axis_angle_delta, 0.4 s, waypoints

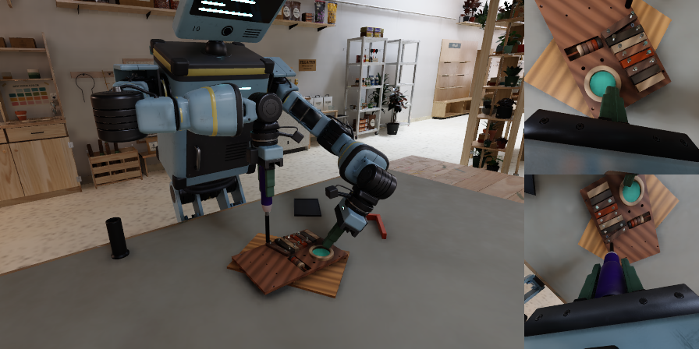R 430 -51 197, 0 0 -100, 98 -20 0, 34. L 533 73 44, -34 -41 -85, -76 64 0, 0. Base. Camera 1022 -445 472, -80 51 -31, 55 83 -3

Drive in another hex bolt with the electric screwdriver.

right position: 0.1 0.0 0.0; rotation: -0.05 0.57 0.82 0.1; gripper: 2.0
left position: -0.2 0.1 -0.9; rotation: 0.98 0.16 0.11 0.6; gripper: 0.0
base: 0.0 0.0 0.0
